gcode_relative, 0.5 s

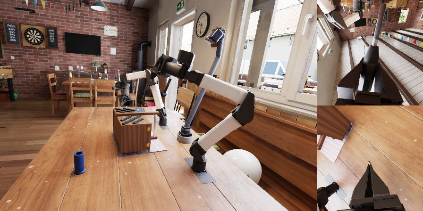R 396 -398 145, 12 44 -89, 77 -61 -20, 1. L 248 54 445, 35 -92 18, 88 39 27, 34. Camera 474 923 483, -28 -93 -24, -96 27 7

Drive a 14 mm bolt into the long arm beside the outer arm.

T1 G91 G1 X15.5 Y102.0 Z29.3 A4.3 B-8.1 C13.3 S0.6
T2 G91 G1 X0.0 Y0.0 Z0.0 A0.0 B0.0 C0.0 S23.4
